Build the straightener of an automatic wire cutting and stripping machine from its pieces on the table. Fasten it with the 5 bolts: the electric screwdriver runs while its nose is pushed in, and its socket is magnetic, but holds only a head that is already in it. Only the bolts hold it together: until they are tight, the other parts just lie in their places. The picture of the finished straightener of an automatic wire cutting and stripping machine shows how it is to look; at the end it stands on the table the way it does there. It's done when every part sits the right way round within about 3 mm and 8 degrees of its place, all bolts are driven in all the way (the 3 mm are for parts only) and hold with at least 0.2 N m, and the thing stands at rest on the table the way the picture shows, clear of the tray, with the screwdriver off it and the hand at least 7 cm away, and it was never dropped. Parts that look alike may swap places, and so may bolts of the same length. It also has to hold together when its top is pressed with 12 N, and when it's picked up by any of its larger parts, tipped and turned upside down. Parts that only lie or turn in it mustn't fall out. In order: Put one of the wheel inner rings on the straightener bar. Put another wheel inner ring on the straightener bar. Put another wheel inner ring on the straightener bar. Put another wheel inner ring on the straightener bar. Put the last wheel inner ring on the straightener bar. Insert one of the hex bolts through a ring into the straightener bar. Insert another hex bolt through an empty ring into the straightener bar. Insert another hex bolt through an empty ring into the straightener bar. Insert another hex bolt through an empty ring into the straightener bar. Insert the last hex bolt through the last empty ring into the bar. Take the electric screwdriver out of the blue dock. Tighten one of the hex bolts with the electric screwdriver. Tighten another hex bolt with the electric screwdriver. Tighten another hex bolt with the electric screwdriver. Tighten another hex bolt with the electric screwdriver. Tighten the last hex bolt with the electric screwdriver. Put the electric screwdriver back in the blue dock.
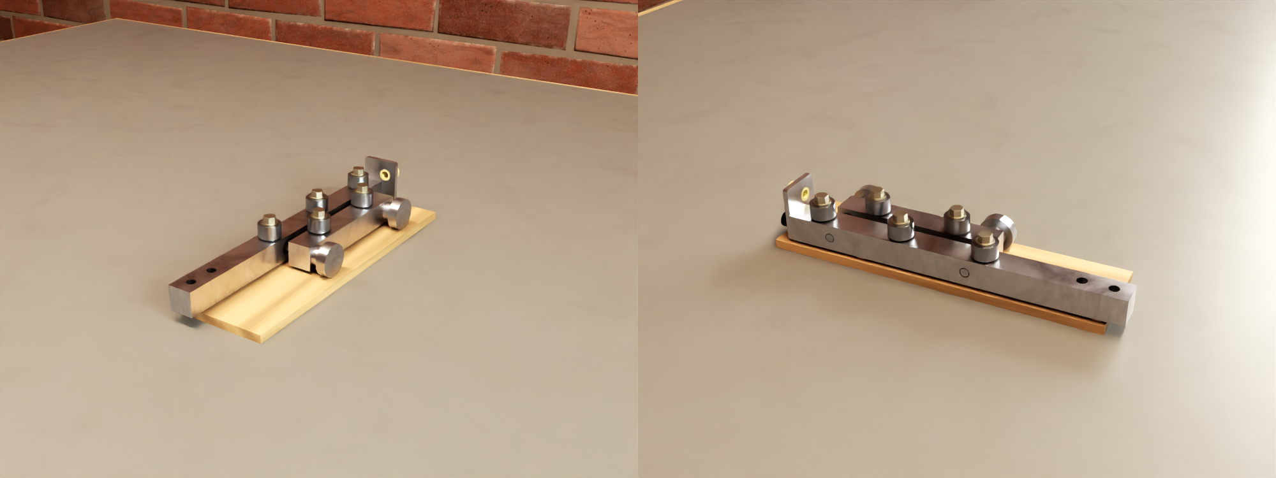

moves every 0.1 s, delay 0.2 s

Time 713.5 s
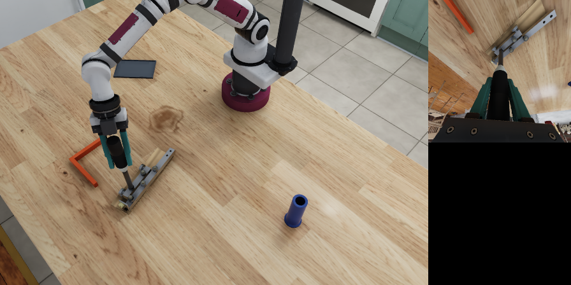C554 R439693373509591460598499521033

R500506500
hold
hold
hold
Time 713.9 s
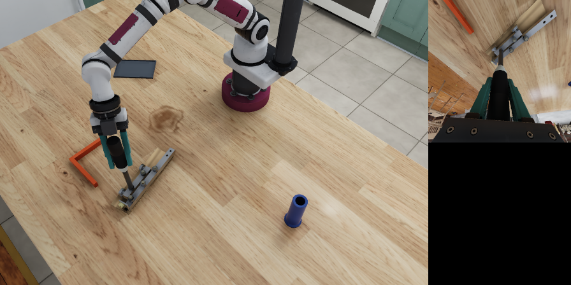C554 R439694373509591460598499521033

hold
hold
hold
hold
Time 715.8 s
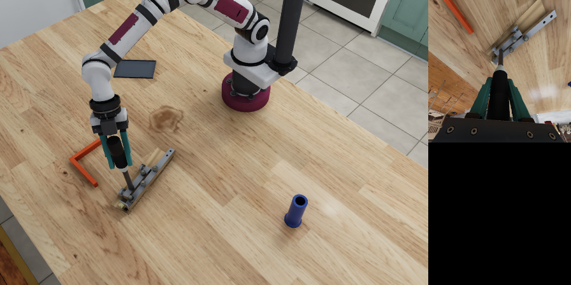C554 R439693373509591460598499521033

R500496500500498500500
R500495500500498500500
R500495500
R500496500
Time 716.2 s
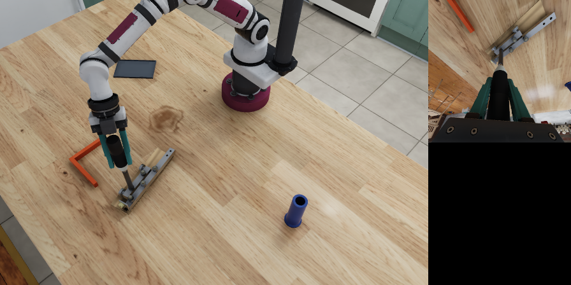C554 R439692373511591461597499525033

hold
hold
hold
hold
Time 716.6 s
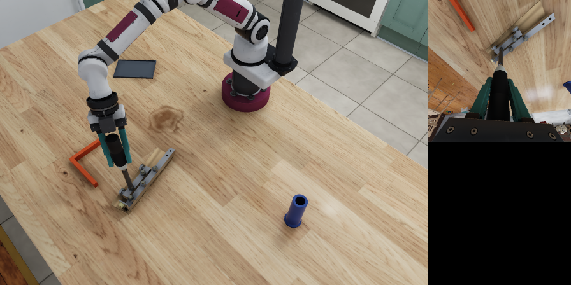C554 R439691373511591461597499526033

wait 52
R500497500
R500493500
R501490498500501500500
R501487493500503500500
R501487488500504500500
R502488484500504500500
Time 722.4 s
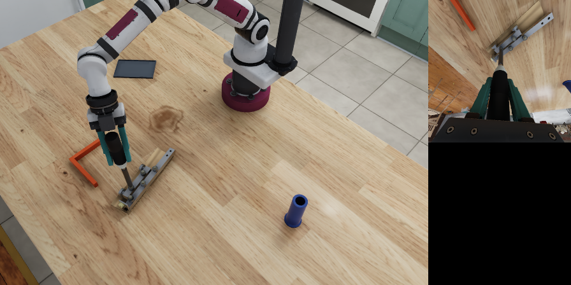C554 R439689373511591461597499525033

R502490483500504501500
R502493485499503501500
R501495490499502500500
hold
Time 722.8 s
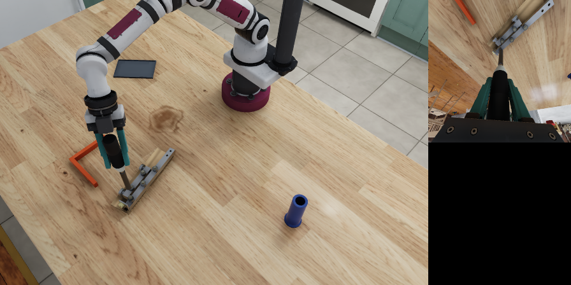C554 R440684367508592461598500519033

hold
hold
hold
hold
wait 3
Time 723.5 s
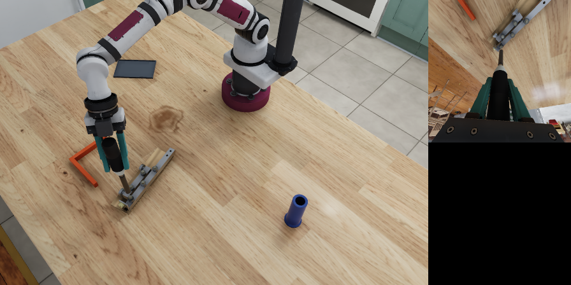C554 R440683364507591460599500517033

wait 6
R500503500
R499510501
R499512501
R500511501
R500509501
R500505500
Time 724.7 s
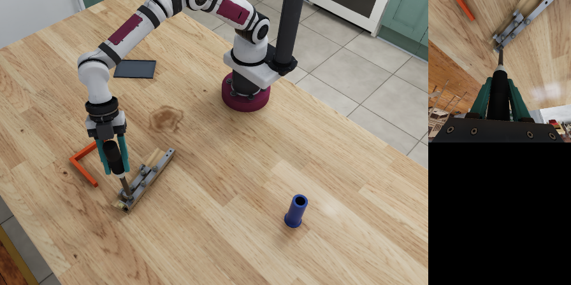C554 R440686364507591460598500517033

R500503500
R500502500
R500501500
hold
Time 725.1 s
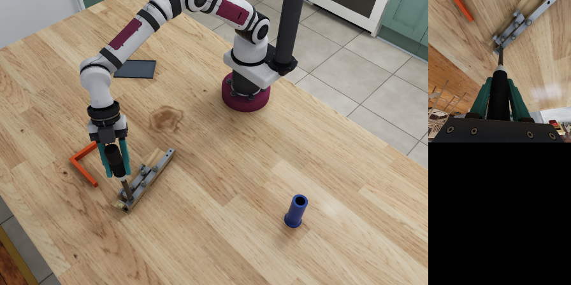C554 R440690364507591460598500517033

R500500500
R500500501
R500500501
hold
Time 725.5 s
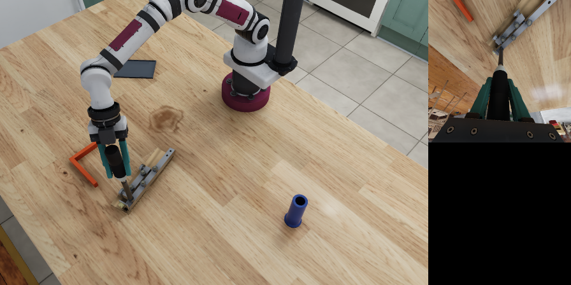C554 R440690364507591460598500517033

hold
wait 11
R500500500
hold
hold
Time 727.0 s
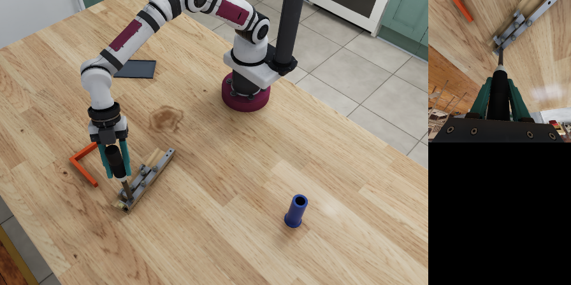C554 R440690365507591460598500517033

hold
R500500501
hold
R500500500
hold
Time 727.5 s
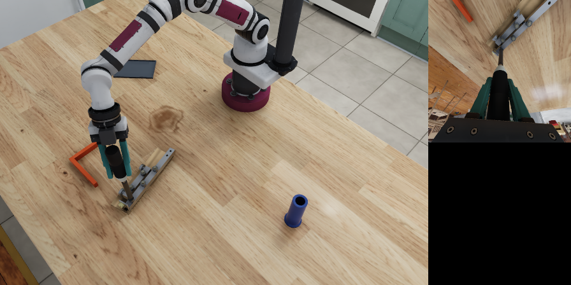C554 R440691365507591460598500517033

R500500500
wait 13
R500501500
R500502500
R500504500
R500504500
R500504500
hold
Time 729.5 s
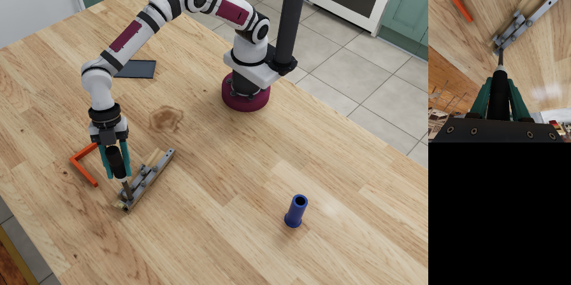C554 R440691365507591460598500517033

R500504500
hold
R500504500
hold
